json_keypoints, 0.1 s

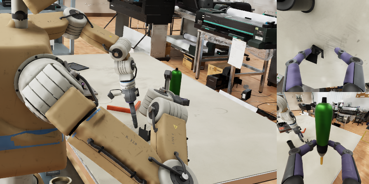R 474 -39 1048, 69 68 -25, 71 -71 1, 27, tips 0 -23 145, 0 20 146. L 533 310 822, 23 -9 -97, 36 93 0, 66, tips 0 41 146, 0 -41 147. Base. Camera -171 -991 1457, 45 83 -33, 89 -45 8
{"right": {"points": [391.2, -121.2, 1077.8, 456.9, -22.7, 1047.4, 490.1, -55.9, 1047.7], "thumb": [0.0, -23.4, 145.2], "index": [0.0, 20.1, 146.2]}, "left": {"points": [505.9, 320.5, 937.9, 548.5, 349.8, 821.5, 517.4, 270.1, 821.5], "thumb": [0.0, 41.4, 146.1], "index": [0.0, -40.7, 146.8]}, "base": [0.0, 0.0, 0.000]}

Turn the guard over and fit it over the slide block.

{"right": {"points": [391.2, -121.5, 1078.3, 462.2, -28.3, 1048.0, 484.7, -50.9, 1048.2], "thumb": [0.0, 4.0, 133.3], "index": [0.0, -19.6, 123.9]}, "left": {"points": [506.0, 320.4, 938.0, 548.7, 349.8, 821.6, 517.5, 269.8, 821.6], "thumb": [0.0, 41.6, 146.1], "index": [0.0, -41.1, 146.8]}, "base": [3.7, -16.4, 0.007]}
